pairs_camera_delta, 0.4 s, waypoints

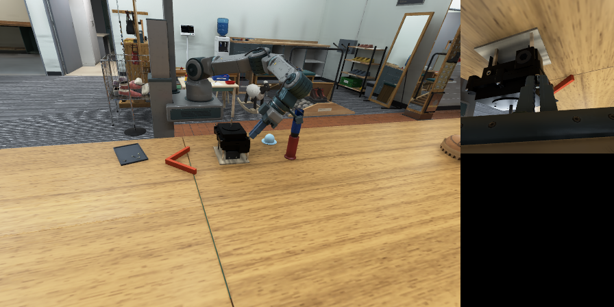R 82 -70 861, -62 68 39, -3 48 -88, 6. Base. Camera 458, 6 -88 -47

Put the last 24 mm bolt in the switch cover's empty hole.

position x=+0 y=+0 z=+0 grip=+15 | base forward=+0 left=+0 turn_left=+0.0
